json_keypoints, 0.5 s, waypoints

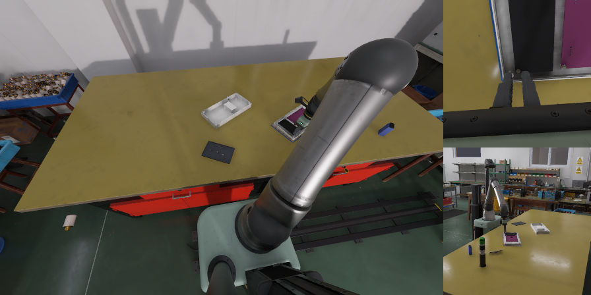R 427 -328 48, 5 5 -100, 47 -88 -3, 13. Base. Camera 2 139 643, 55 -9 -83, -16 -99 0
{"arm": {"points": [421.5, -334.7, 167.5, 419.4, -313.7, 48.2, 434.9, -342.8, 47.3]}, "base": [0.0, 0.0, 0.000]}

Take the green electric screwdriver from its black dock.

{"arm": {"points": [421.6, -335.0, 195.9, 419.3, -313.7, 76.7, 434.8, -342.8, 75.8]}, "base": [0.0, -0.2, 0.000]}
